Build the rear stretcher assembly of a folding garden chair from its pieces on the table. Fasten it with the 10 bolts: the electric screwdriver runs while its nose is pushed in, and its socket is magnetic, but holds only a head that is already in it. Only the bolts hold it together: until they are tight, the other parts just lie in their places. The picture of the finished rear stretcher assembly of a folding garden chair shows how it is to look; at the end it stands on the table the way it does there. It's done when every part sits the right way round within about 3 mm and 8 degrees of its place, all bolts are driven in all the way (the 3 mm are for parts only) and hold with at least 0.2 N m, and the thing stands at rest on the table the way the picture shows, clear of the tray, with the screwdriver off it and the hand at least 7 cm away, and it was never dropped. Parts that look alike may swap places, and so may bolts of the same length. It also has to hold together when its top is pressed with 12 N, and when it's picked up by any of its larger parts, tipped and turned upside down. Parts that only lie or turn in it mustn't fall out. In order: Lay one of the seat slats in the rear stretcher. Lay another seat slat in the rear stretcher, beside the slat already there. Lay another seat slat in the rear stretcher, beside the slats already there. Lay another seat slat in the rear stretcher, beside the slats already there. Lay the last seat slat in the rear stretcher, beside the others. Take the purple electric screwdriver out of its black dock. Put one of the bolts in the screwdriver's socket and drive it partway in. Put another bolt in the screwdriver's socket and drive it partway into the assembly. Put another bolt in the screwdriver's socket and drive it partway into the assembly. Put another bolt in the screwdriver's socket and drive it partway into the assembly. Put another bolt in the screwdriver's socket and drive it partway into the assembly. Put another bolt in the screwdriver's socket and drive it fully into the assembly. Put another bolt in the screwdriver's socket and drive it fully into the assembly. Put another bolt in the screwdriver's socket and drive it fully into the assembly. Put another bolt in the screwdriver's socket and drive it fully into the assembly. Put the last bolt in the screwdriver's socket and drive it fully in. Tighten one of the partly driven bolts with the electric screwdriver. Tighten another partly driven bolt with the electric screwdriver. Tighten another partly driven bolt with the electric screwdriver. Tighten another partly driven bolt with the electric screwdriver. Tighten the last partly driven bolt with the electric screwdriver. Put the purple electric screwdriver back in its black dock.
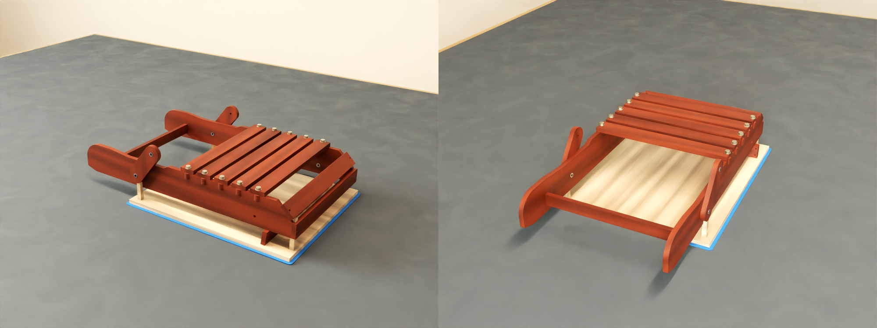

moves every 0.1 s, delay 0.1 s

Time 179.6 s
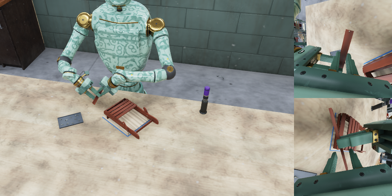C540 R423766570569571483568429483036e358748643 L423766579431571515569571484018e532732588

R479481506500500502500 L513499497
R475480509501499505505 L522500493499502499500
R470481513503499509500 L528502489497506496500
R466482516503500511500 L533504485495509493500
R465483516503500512500e476475505 L539506482494513490500
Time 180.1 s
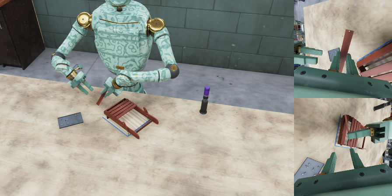C540 R411757575563576485574435482041e348740644 L432766576433573516570568479018e538730589

R469486515503500511500 L543507481494515489500
R478489511503500508500 L546507480494516488500
R487494507502499505500 L547507479494517488500
R494497503501499503500 L547507479495517488500
L544507480496516489500
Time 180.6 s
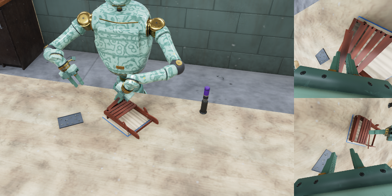C540 R397750581550586488584449480041e338729647 L455770566454586523572551453018e544721587

L537508483497514491500
R500500501 L527511487498511493500
L514515494499506496500
L505514499
L501508500
